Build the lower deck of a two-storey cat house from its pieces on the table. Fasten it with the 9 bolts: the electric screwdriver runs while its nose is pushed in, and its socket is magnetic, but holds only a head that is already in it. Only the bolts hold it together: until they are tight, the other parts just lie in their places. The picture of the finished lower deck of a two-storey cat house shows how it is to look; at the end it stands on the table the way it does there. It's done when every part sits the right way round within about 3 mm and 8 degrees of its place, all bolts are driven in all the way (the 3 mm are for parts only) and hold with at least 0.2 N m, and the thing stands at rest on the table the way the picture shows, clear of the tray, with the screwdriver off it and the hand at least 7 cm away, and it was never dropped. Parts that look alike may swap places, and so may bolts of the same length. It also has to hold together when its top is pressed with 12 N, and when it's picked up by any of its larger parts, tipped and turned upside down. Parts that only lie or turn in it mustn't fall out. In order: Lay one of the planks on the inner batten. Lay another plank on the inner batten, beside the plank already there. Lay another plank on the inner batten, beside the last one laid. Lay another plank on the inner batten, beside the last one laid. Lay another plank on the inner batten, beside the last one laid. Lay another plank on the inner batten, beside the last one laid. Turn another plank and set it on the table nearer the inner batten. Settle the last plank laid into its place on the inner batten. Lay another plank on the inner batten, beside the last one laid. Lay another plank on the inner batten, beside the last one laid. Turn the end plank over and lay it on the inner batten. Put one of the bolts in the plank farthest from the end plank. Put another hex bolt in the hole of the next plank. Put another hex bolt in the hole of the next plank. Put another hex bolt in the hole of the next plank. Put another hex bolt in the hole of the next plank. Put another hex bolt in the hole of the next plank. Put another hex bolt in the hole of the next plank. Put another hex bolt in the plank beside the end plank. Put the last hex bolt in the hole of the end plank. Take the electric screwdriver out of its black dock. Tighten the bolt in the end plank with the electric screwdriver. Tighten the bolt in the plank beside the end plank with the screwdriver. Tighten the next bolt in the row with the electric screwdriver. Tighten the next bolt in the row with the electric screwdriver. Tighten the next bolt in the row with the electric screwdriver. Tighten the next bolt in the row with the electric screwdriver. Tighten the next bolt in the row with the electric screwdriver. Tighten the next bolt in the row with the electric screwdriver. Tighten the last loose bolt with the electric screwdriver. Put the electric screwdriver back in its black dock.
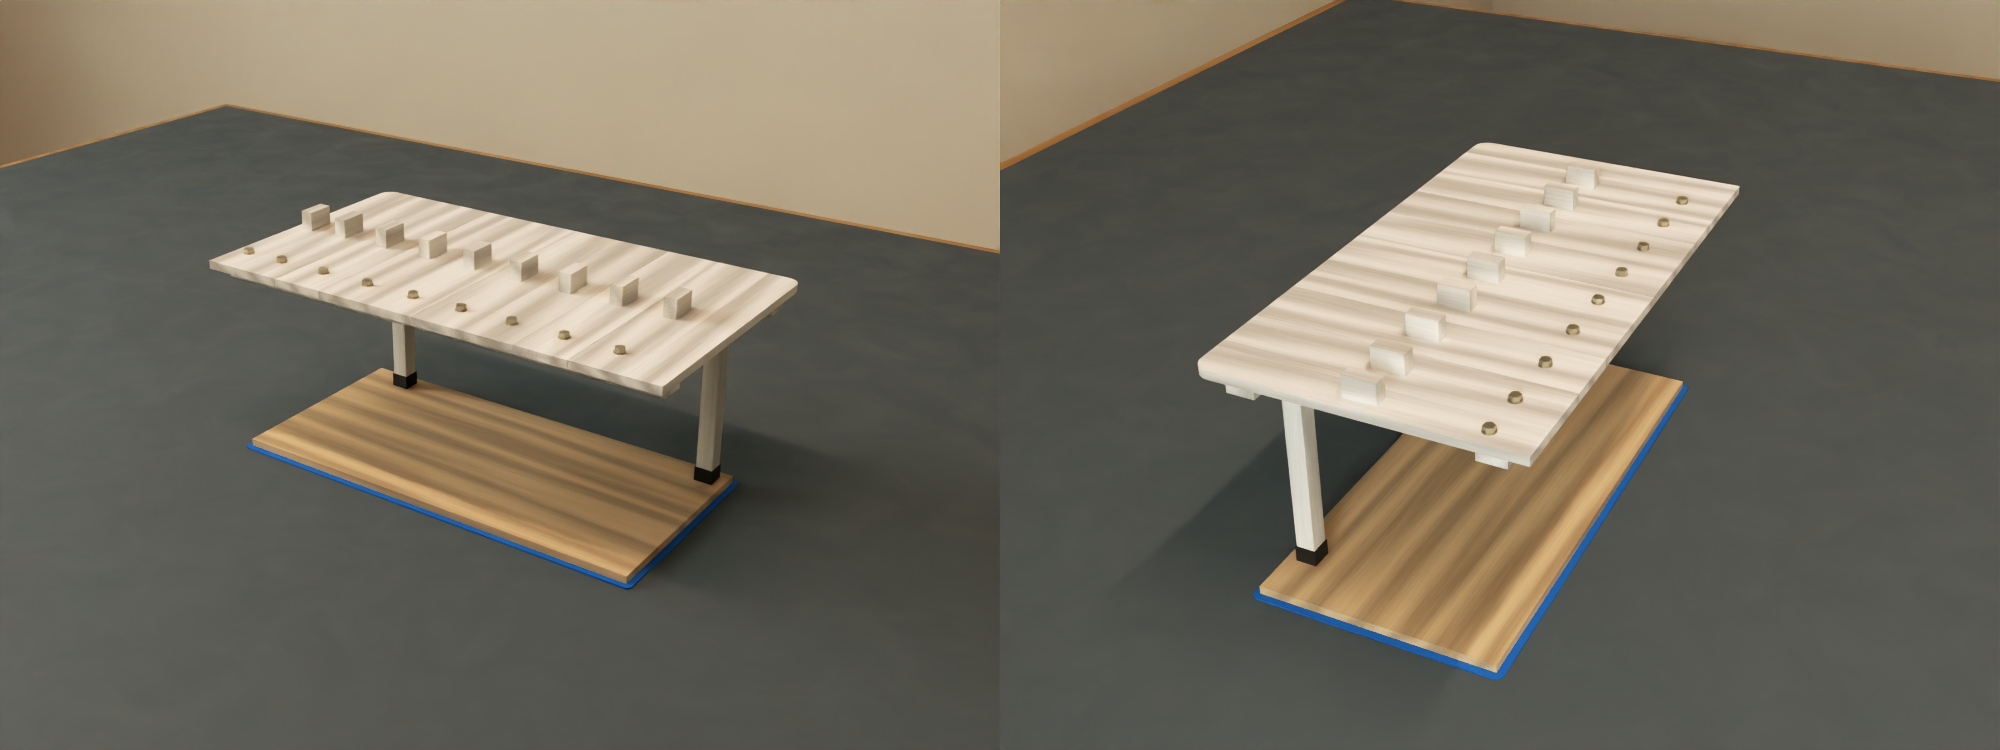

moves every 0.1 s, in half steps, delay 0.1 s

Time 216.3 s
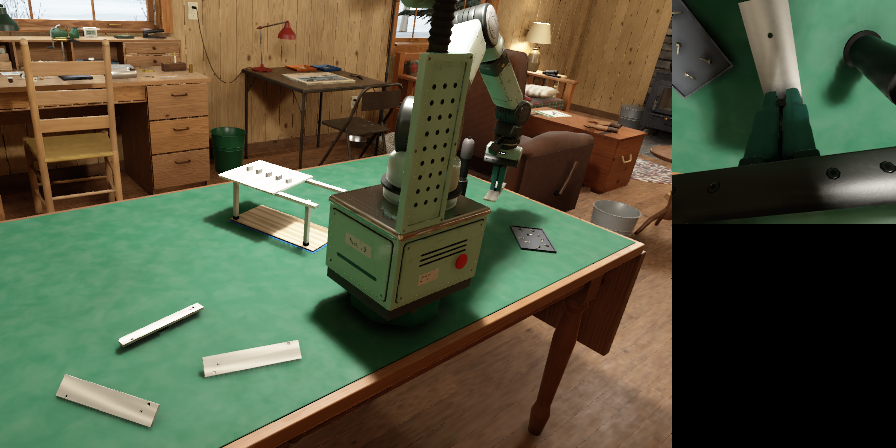C525 R626634613500600501410500544007e578520572

R483400472497496501500
R476404473499486502500
R470408472500476500500e464434453
R459410471500460500500
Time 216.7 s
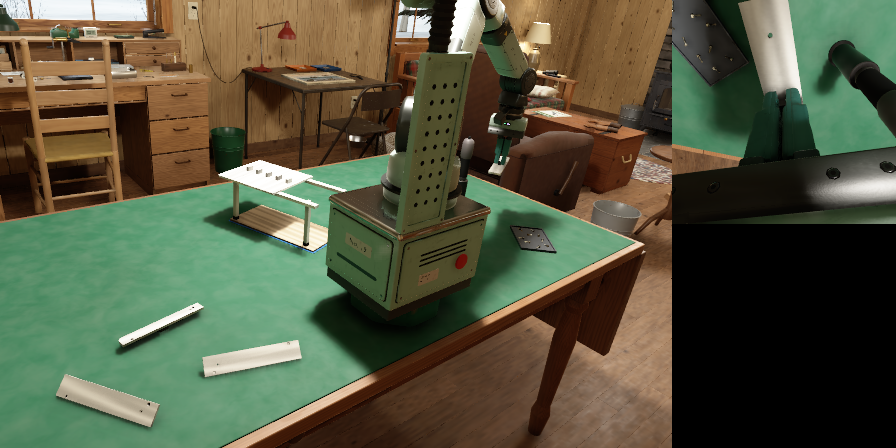C525 R622609607500600500409500540007e572504563

R446416470498446499500
R432430470498440499500
R417444473497438501500
R409462475499436502500
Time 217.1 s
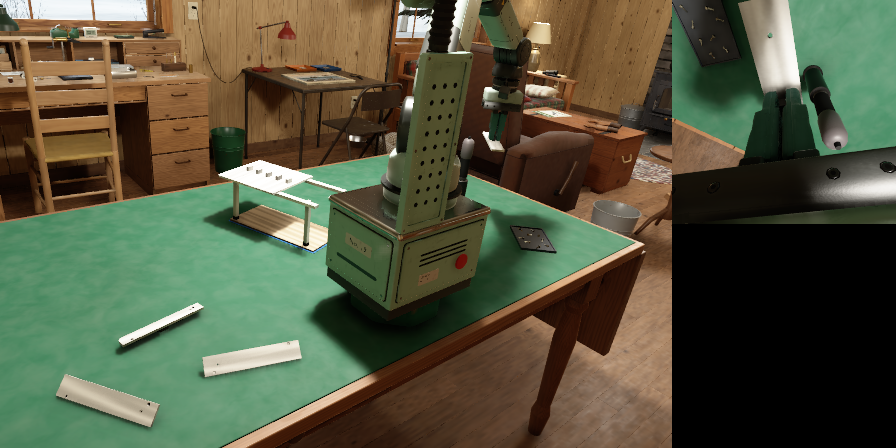C525 R611591600501600500400500506007e563490550

R405474478499438502500
R401486480500438500500
R396496482500438500500
R396506482500440500500
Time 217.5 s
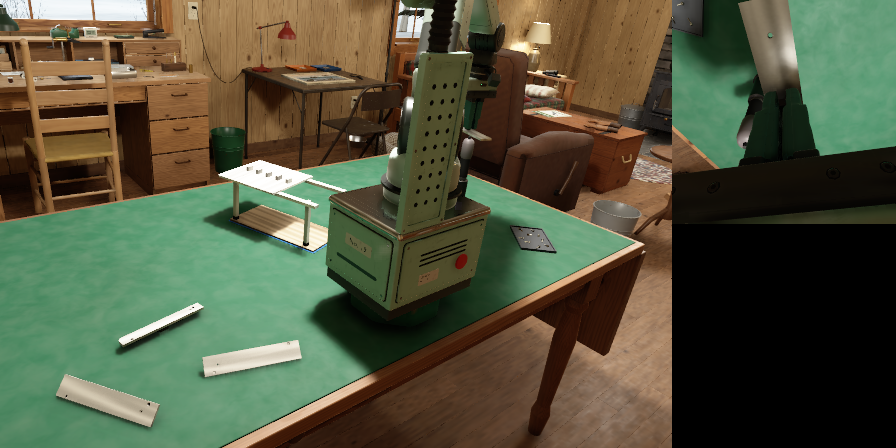C525 R591585595500600500409500459007e556481537

R394510481500438500500
R395512479500436500500
R399514476499438502500
R396516473499438502500
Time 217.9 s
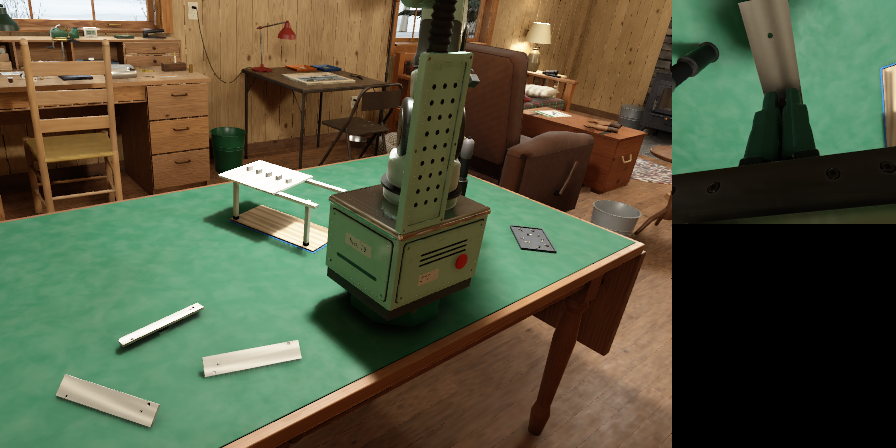C525 R569587591500600500437501422007e550478529

R399516472500440500500
R400520470500440500500
R400524470500438500500
R398528469500436500500
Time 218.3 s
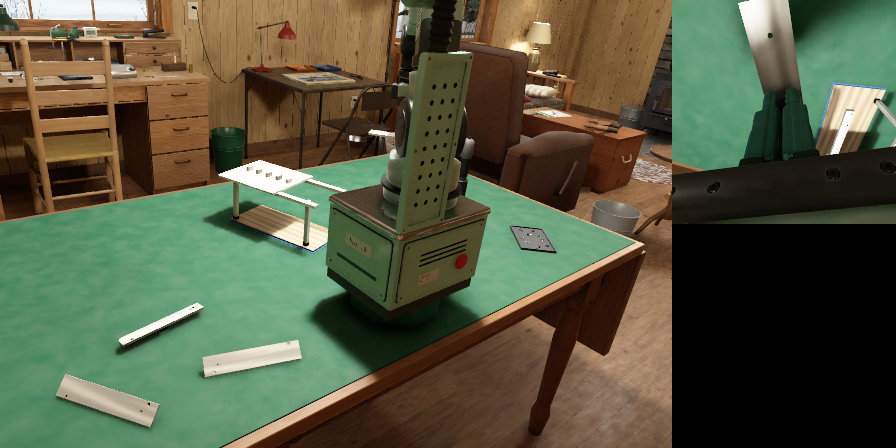C525 R547591585500600500478500402007e546476525

R400532470499438502500
R402536471499440502500
R401538473500438500500
R403538477500440500500
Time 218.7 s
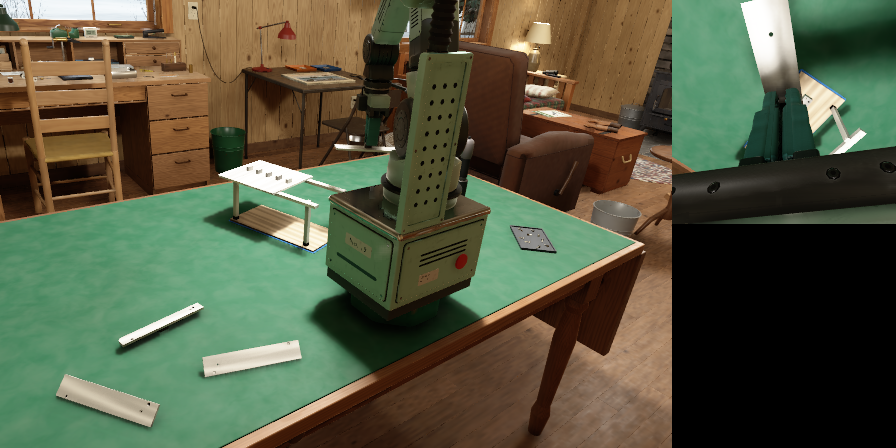C525 R524598578500600500526500403007e540477527

R407540478499440502500
R404542479499440502500
R404544479500442500500
R411544483502452501500
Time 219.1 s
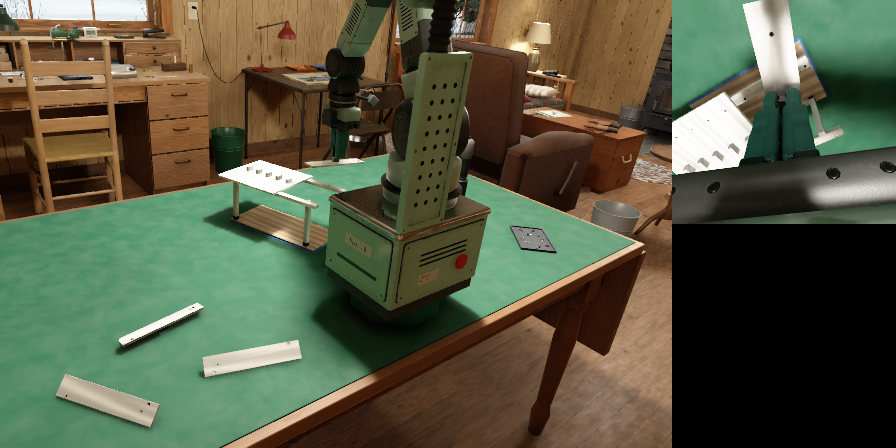C525 R507605574501600499561499421007e531482535

R422546484501466503500
R439546487499482502500
R459542491500492500500
R477534496
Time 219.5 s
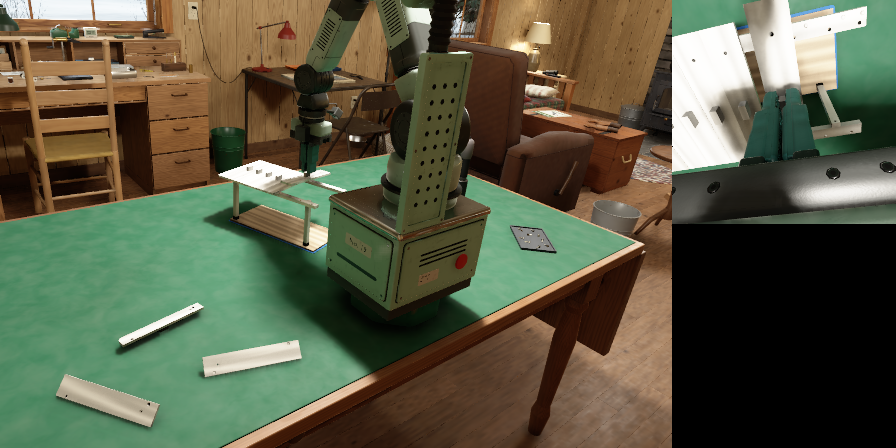C525 R487617570500600499583499445007e520488542

R492524498
R500516500
R502510501
hold
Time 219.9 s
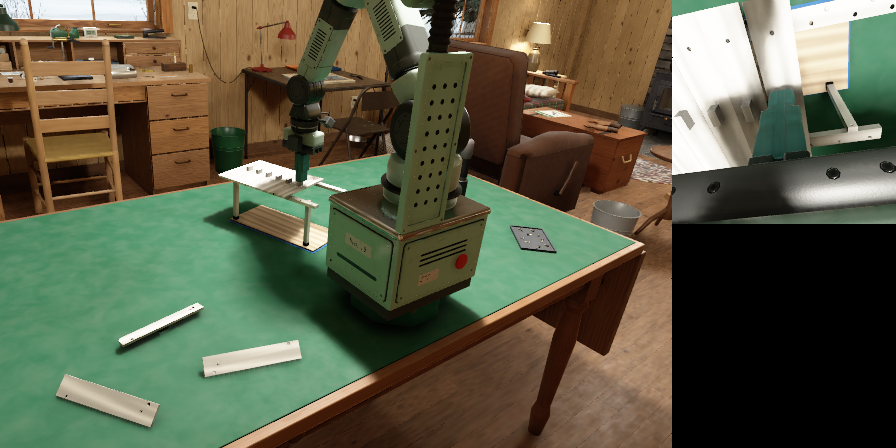C525 R484622569500600500584500446000e516492545

hold
R500500500500500500500
hold
hold
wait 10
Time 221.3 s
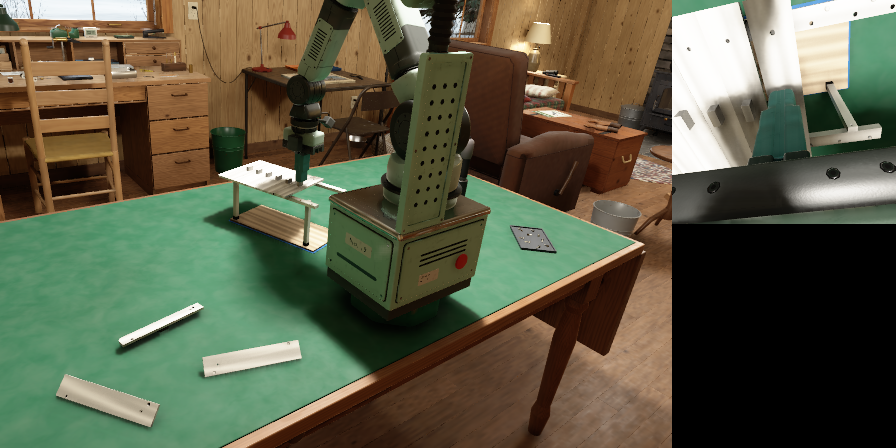C525 R484622569500600500584500446000e516492545

hold
hold
hold
hold
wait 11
